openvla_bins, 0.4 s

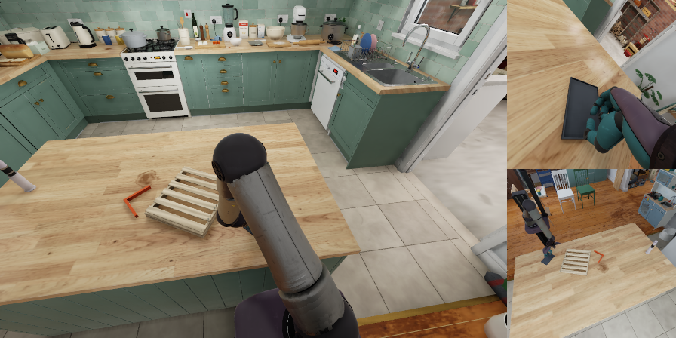R 12 246 858, 3 69 73, 88 -36 31, 1, tips 18 35 106, 18 59 108, 6 43 74, -10 40 66, -22 39 59. Base. Camera 809, 0 -71 -71

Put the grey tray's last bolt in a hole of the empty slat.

126 131 126 128 196 195 3 128 128 128 128 128 128 128 128 128 128 128 128 128 128 128 128 128 128
